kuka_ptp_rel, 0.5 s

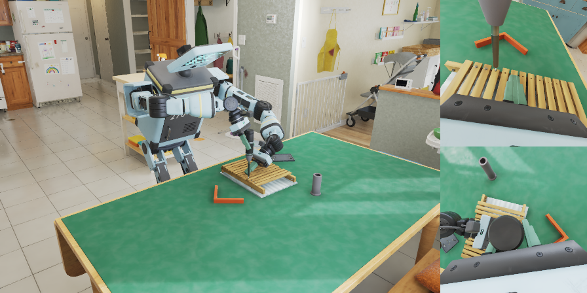R joints 126 15 -94 79 -102 66 -138, 654 -5 221, 45 22 -86, 42 -91 -1, 36. L joints 99 24 -89 60 -41 53 -84, 610 24 61, -3 -85 -53, -100 4 0, 0. Torso joints 388. Base. Camera 1716 -1017 804, -73 57 -37, 62 78 0

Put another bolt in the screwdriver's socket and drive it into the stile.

R: PTP_REL {A1 -0.16, A2 -0.06, A3 -0.10, A4 0.10, A5 -0.22, A6 -0.13, A7 0.23}
R: GRIP(26.4)
